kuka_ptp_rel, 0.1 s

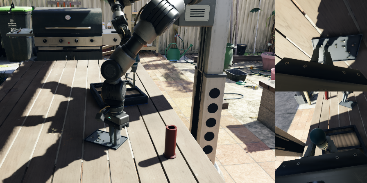R joints 78 27 -123 119 -13 -2 -124, 321 -1 204, -24 73 -64, 95 32 1, 36. L joints 68 53 -123 69 -38 3 -29, 443 540 15, 0 0 -100, 63 -77 0, 14. Torso joints 864. Base. Camera 453 1438 543, -10 -93 -34, -99 10 2

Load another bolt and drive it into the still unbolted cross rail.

R: PTP_REL {A1 0.00, A2 0.04, A3 -0.01, A4 0.06, A5 0.01, A6 -0.03, A7 -0.03}
R: GRIP(0.4)
L: PTP_REL {A1 0.00, A2 0.10, A3 0.05, A4 0.01, A5 0.07, A6 0.21, A7 -0.06}
